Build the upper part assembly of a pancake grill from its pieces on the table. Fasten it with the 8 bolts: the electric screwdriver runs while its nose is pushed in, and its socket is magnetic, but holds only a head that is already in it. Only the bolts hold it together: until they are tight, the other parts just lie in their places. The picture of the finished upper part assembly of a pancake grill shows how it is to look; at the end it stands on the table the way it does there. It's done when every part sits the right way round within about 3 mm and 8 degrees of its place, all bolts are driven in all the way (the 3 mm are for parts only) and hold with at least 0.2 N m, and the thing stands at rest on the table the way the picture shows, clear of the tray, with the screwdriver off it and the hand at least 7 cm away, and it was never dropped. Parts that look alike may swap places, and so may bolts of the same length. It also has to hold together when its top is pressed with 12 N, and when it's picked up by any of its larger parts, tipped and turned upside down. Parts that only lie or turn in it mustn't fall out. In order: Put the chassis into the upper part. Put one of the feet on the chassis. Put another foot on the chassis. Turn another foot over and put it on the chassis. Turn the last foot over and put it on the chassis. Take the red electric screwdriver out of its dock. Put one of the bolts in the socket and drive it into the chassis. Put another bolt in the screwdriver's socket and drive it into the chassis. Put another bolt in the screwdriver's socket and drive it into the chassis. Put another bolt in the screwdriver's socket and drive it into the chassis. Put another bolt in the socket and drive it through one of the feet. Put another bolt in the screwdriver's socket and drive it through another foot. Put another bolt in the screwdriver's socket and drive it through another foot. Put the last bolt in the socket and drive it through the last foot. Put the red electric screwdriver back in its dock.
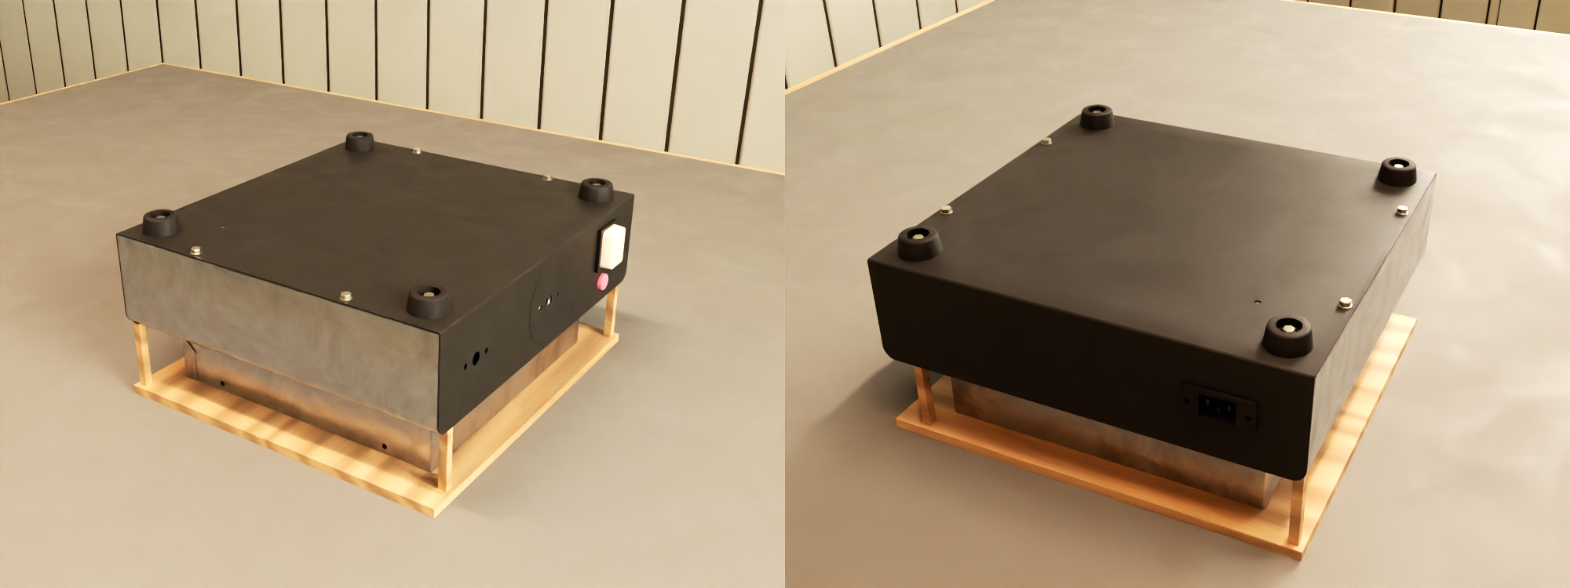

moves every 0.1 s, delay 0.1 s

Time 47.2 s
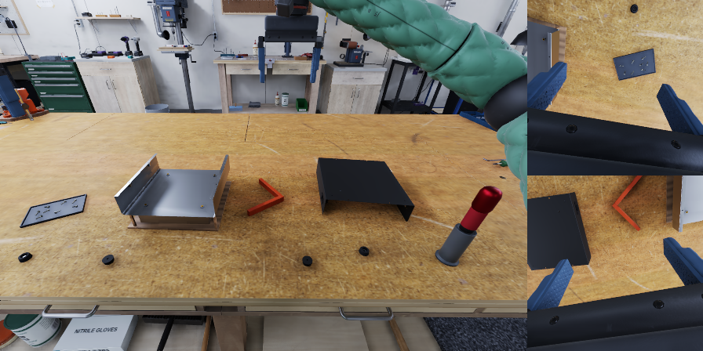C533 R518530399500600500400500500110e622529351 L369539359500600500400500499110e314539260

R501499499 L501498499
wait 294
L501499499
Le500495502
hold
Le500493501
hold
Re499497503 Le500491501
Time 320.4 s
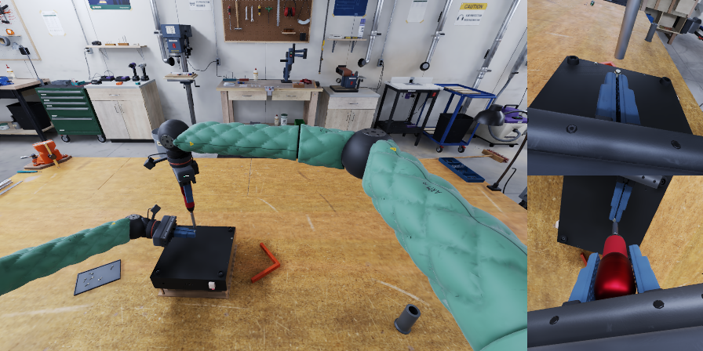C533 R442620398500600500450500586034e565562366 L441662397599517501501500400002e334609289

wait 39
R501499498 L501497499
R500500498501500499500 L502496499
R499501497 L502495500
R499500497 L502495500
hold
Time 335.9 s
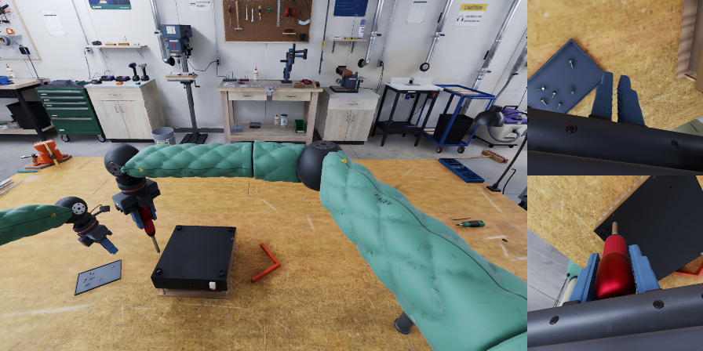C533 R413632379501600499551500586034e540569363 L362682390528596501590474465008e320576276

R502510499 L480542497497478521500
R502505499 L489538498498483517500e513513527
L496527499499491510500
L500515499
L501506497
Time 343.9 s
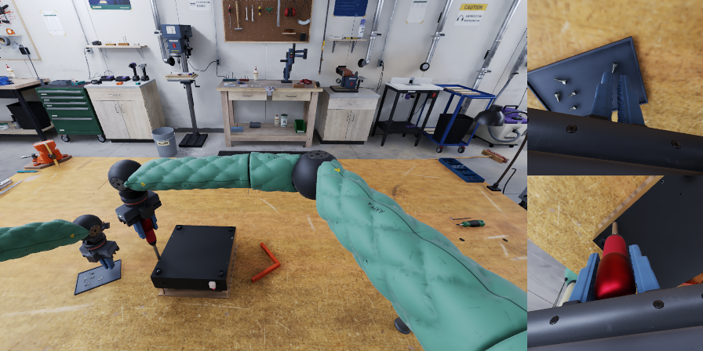C533 R412641380500600500550500587034e537574362 L353701389500600500600500493008e323580284

hold
hold
hold
hold
hold
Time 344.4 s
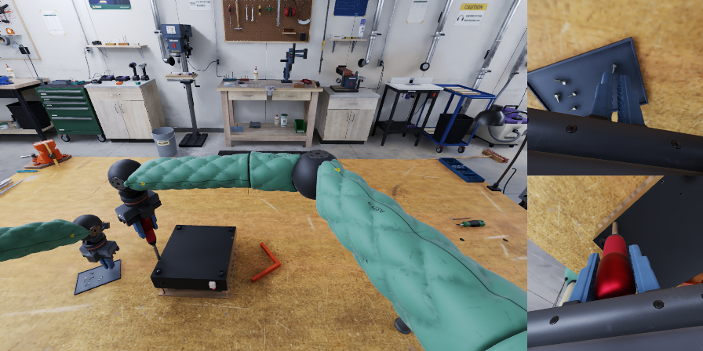C533 R412641379500600500550500587034e538574362 L353701389500600500600500493008e324580283

R501499499
R501501499
R501502498
R501503498500500500500
R501503499
hold
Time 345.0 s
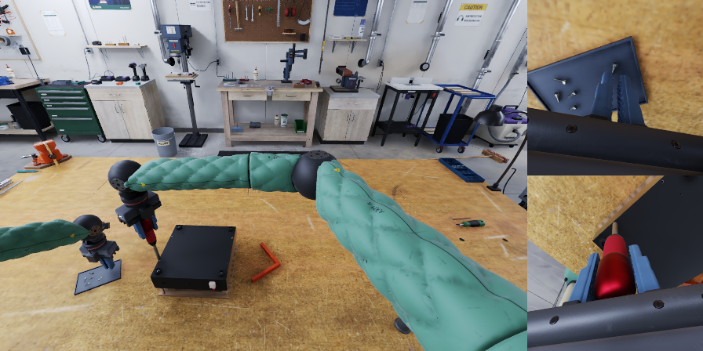C533 R412642380500600500550500587034e537574362 L353701389500600500600500493008e323580284

hold
R501502499
hold
hold
R501502498
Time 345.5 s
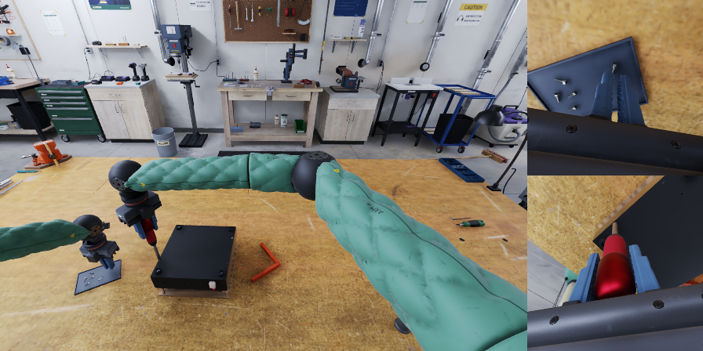C533 R411642380501600499550500587034e537575362 L353701389500600500600500493008e323580284

hold
hold
hold
hold
hold
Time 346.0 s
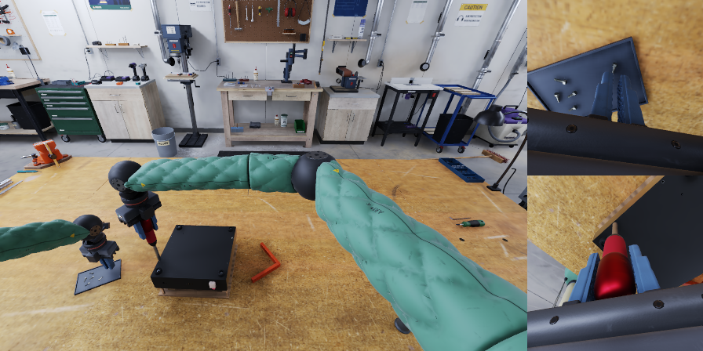C533 R411643380501600500550500587034e537575362 L353701389500600500600500493008e323580284

R501502498
hold
R501502499
hold
hold
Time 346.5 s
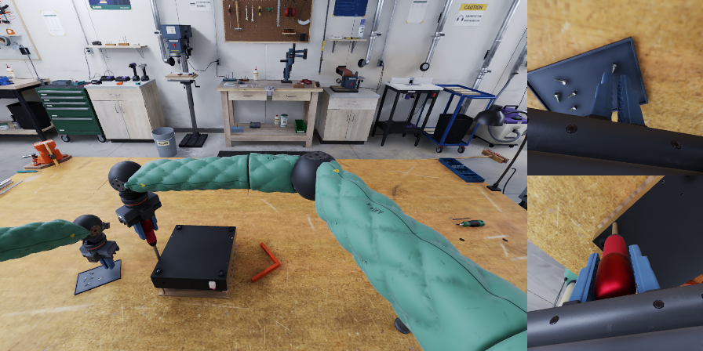C533 R411643380501600500550500587034e537575362 L353701389500600500600500493008e323580284

hold
hold
R501502498
hold
hold
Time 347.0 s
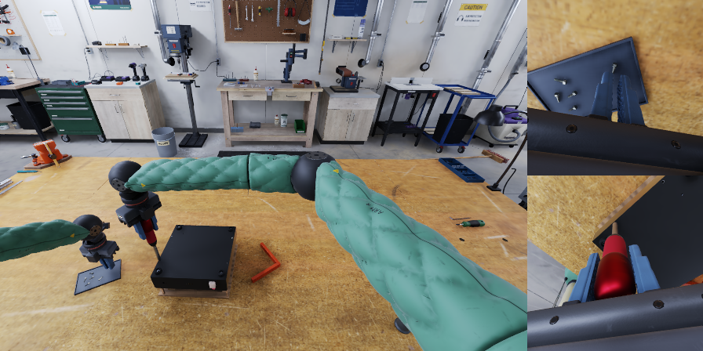C533 R411643380501600500550500587034e537575362 L353701389500600500600500493008e323580284

R502502499
hold
hold
R501502498
hold
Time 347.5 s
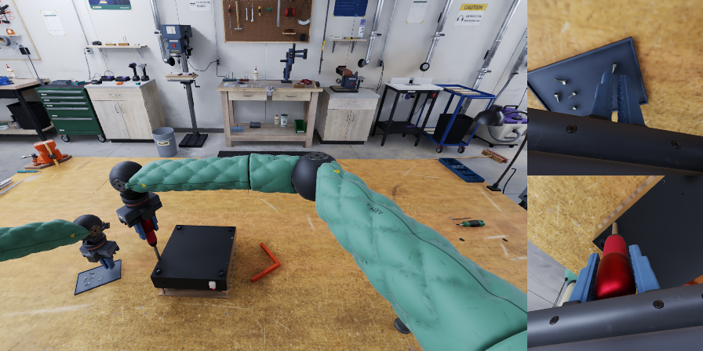C533 R412643380500600500550500587034e537575362 L353701389500600500600500493008e323580284

hold
R501502499
hold
hold
hold
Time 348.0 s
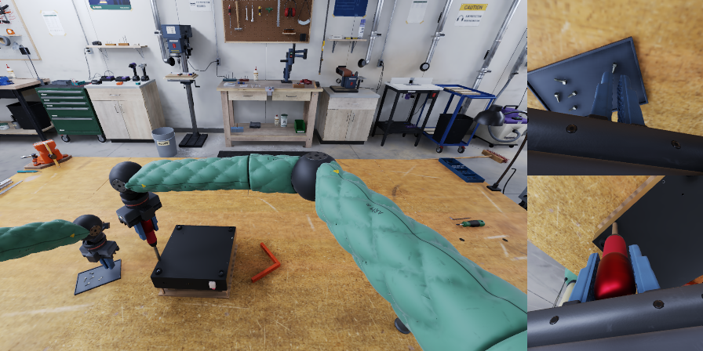C533 R411643380501600500550500587034e537575362 L353701389500600500600500493008e323580284

R501502498
hold
hold
hold
hold
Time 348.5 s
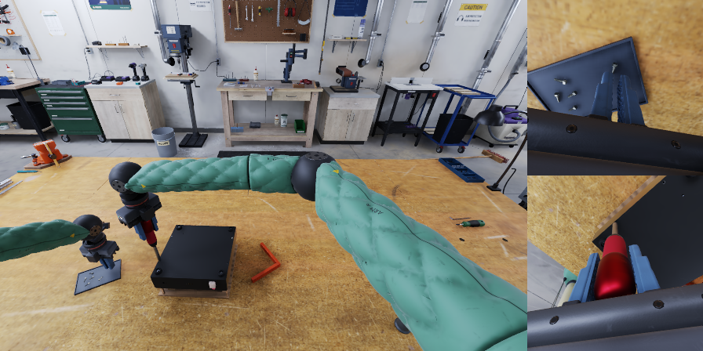C533 R411644380501600500549500587034e537575362 L353701389500600500600500493008e323580284

R501503499
hold
hold
hold
hold
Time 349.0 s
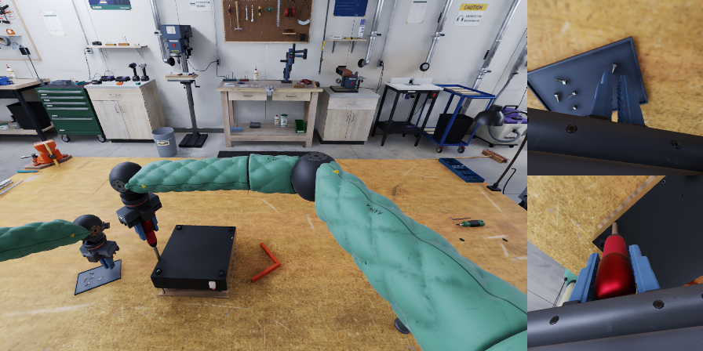C533 R411644380501600500550500587034e537575362 L353701389500600500600500493008e323580284

hold
hold
hold
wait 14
R501500498 L500500499
R501496498 L499505500
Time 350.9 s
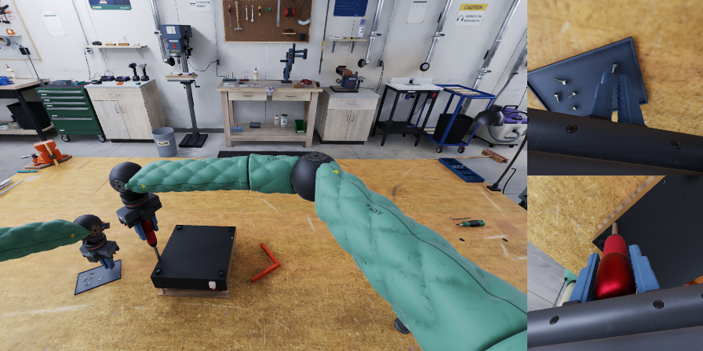C533 R411644380501600500550500587034e537575362 L353701389500600500600500493008e323580284

R502493498 L499509500
R502491498 L500508500500499501500
R501488498 L500504499
R501485498
R502488498
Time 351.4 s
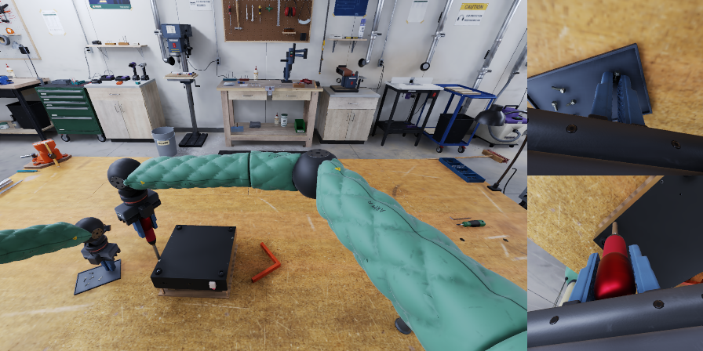C533 R412640379500600500550500587034e538574361 L353705389499600500600501494008e325582285

hold
R501497500
L501499500500501500492
R501498499
hold
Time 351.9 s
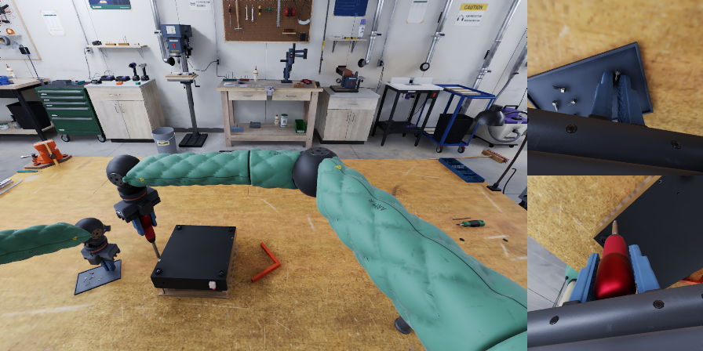C533 R412638380500600500550500587034e538572362 L352705389499600500600501493008e324582285

hold
hold
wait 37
R501496499 L501496498
R501492499 L501489499
R502487498 L502480499501502497500
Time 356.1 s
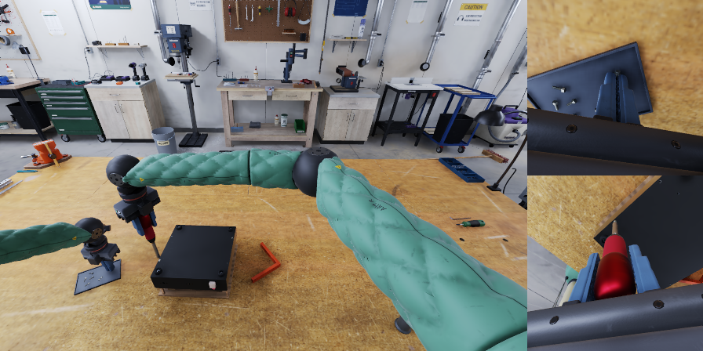C533 R412638379500600500550500587034e538572362 L352705389499600500600501493002e324581285

R505482498 L504470499501509492500
R509478497 L508462498501516486500
R514476497 L517454497503520480500
R519476497 L527451495505523477500
R522478497 L537455493506523477500
